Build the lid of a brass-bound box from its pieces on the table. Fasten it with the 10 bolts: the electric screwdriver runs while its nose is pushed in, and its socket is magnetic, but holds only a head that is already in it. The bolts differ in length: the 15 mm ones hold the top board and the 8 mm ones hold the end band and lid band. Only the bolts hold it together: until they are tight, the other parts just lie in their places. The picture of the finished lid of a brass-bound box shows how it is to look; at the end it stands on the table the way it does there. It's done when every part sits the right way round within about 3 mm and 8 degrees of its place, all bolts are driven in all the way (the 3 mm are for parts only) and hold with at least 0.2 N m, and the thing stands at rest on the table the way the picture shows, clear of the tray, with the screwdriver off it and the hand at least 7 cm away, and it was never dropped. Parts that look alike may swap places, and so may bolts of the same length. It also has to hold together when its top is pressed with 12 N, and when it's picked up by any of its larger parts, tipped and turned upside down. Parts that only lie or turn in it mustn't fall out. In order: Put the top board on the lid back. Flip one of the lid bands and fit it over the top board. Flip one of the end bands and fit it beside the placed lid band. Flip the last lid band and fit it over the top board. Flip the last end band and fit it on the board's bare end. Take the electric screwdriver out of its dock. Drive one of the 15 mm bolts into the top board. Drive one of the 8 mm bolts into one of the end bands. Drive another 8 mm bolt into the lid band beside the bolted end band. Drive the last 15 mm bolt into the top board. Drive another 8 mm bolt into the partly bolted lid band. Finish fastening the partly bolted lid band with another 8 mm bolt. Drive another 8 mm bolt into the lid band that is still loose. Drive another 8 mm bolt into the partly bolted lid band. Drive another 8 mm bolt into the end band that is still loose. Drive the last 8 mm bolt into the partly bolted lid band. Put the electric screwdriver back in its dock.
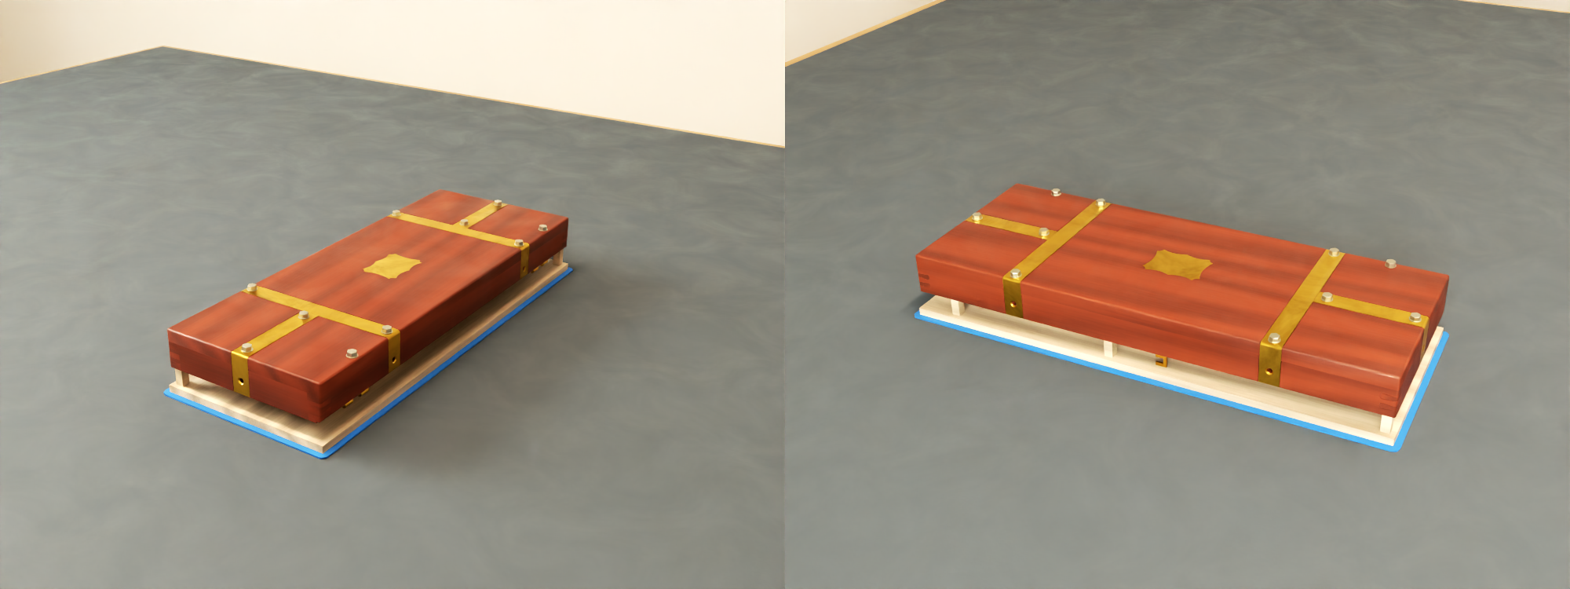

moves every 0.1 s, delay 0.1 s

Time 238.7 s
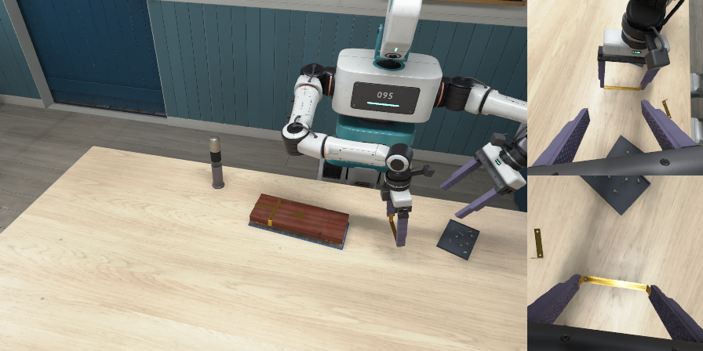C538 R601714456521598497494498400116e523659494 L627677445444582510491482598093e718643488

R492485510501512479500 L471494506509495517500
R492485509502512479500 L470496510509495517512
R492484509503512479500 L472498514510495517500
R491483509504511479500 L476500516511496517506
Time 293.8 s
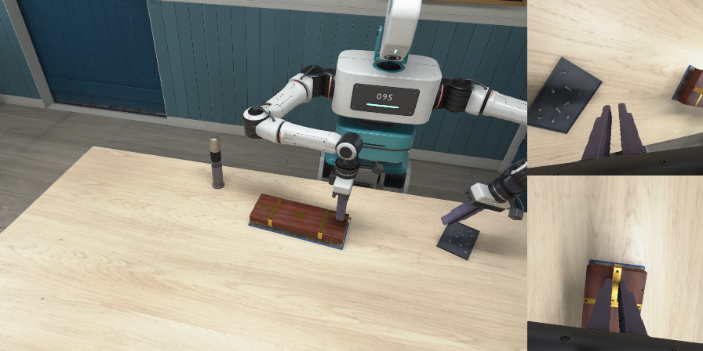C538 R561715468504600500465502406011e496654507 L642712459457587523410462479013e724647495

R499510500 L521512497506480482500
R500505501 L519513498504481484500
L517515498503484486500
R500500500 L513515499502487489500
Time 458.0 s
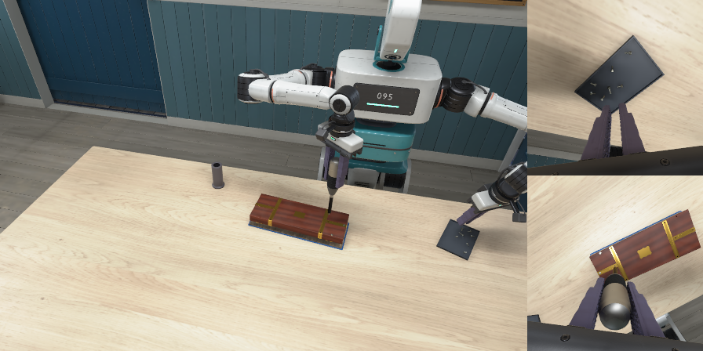C538 R553680469501600499440501580037e491627513 L661721468485593533405496468014e725655497

L503509500
L501507500e500497500
hold
L500501500
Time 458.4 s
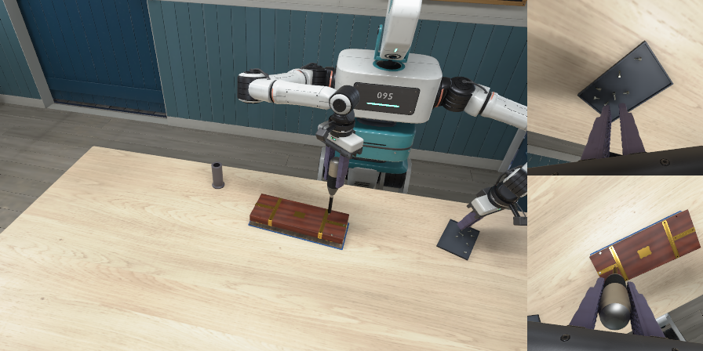C538 R553680469501600499440501580037e491626513 L662725468486594532407499464014e725655498

hold
hold
hold
hold
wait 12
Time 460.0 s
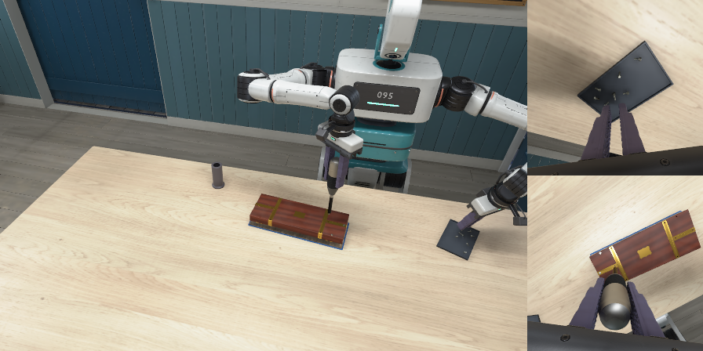C538 R553680469501600499440501580037e491626513 L662725468486594532407499464014e725654498

hold
hold
hold
hold
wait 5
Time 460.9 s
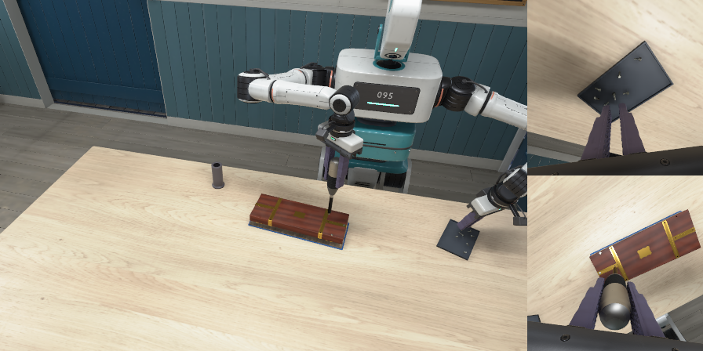C538 R553680469501600499440501580037e491626513 L662725468486594532407499464014e725654498

hold
hold
hold
hold
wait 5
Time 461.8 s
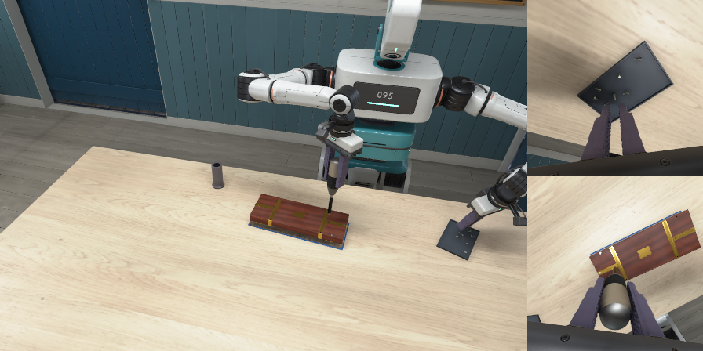C538 R553680469501600499440501580037e491626513 L662725468486594532407499464014e725654498

hold
hold
hold
hold
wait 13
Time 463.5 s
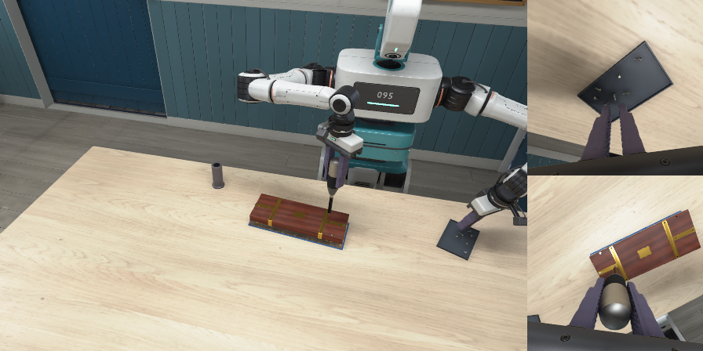C538 R553680469501600499440501580037e491626513 L662725468486594532407499464014e725654498

hold
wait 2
R500500500
R501503500
R501508501
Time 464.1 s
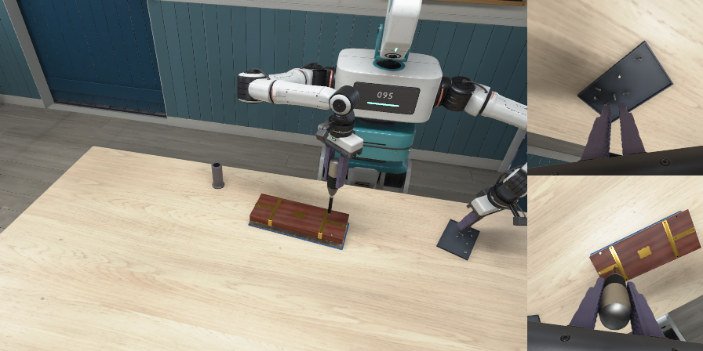C538 R553681469501600499440501580037e491626513 L662725468486594532407499464014e725654498

R501513501
R500514501
R501513501
R501509500
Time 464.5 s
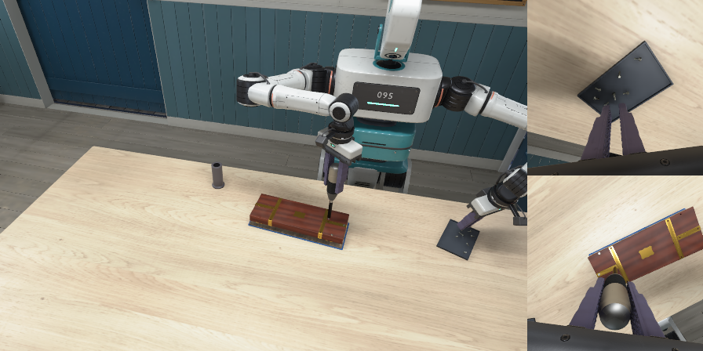C538 R553686470501600499440501580037e491629513 L662725468486594532407499464014e725654498

R500505500
R500502500
R500501500
hold
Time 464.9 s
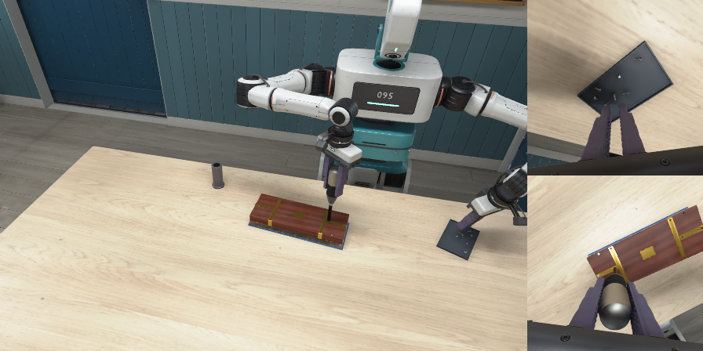C538 R553689470501600499440501580037e491630513 L662725468486594532407499464014e725654498

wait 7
R500500500
hold
R500502501
R500503501
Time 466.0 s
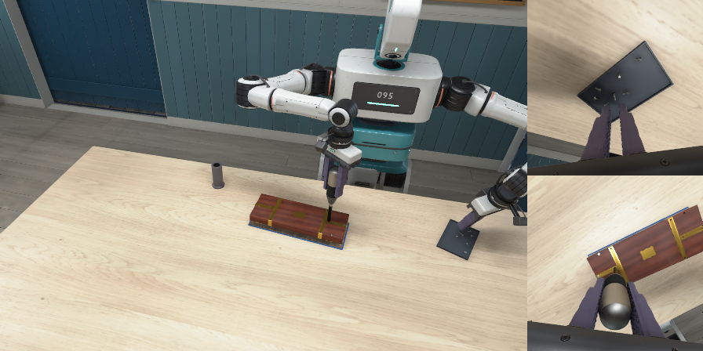C538 R553690470501600499440501580037e491631513 L662725468486594532407499464014e725654498

R500505500
R500505500 L500500500
R500504500
hold
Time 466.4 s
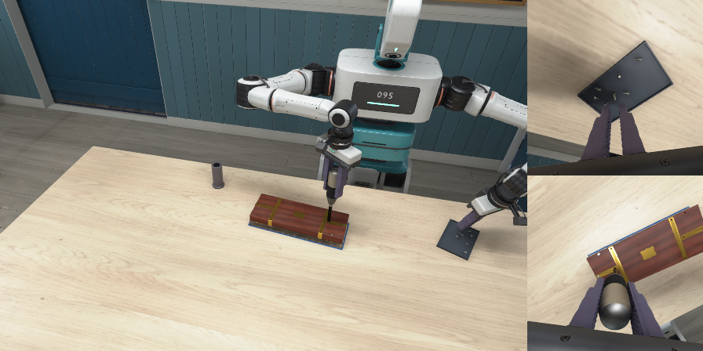C538 R553690470501600498440502580037e491631513 L662725468486594532407498464014e725654498

R499504500
hold
hold
hold
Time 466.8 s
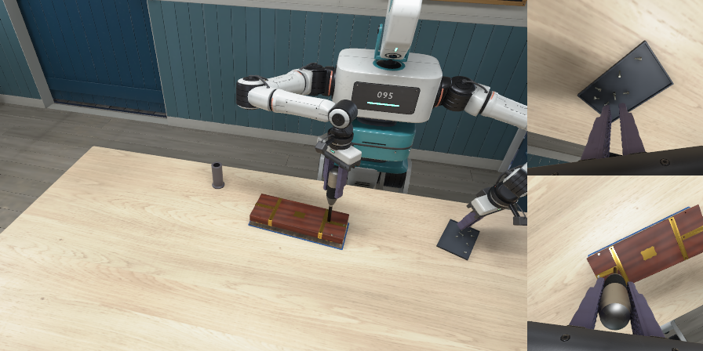C538 R553690470501600498440502580037e490631513 L662725468486594532407499464014e725654498

hold
R500504501
hold
hold
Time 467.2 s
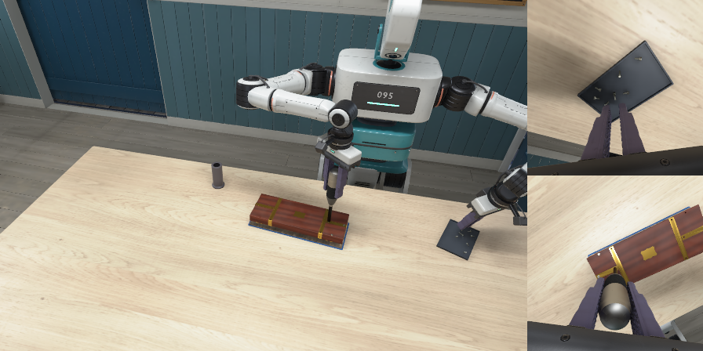C538 R553690470501600498440502580037e490631513 L662725468486594532407499464014e725654498

R499504500
hold
R500504500
hold
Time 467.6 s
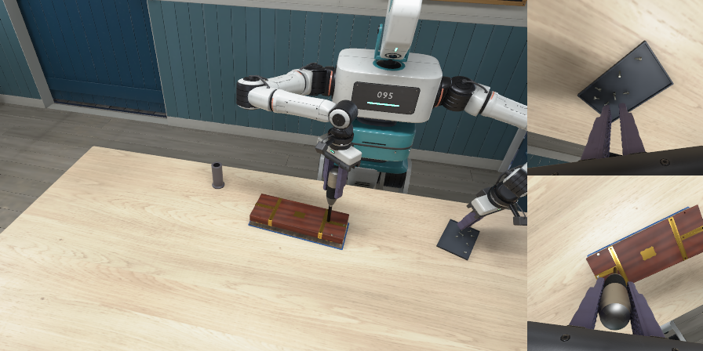C538 R553691470500600499440501580037e491631513 L662725468486594532407499464014e725654498

hold
R500504500
hold
hold
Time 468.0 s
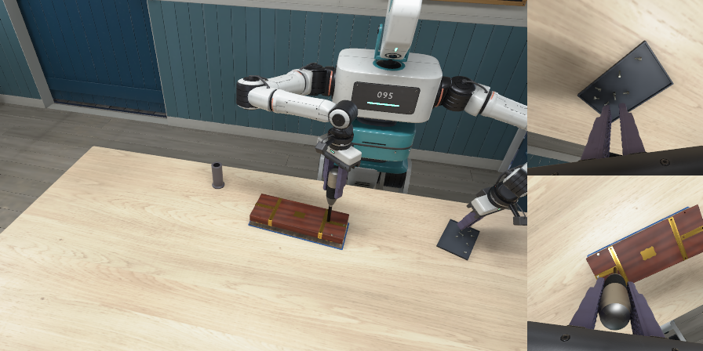C538 R553691470500600499440501580037e491631513 L662725468486594532407498464014e725654498

R500504500
hold
hold
R500504500
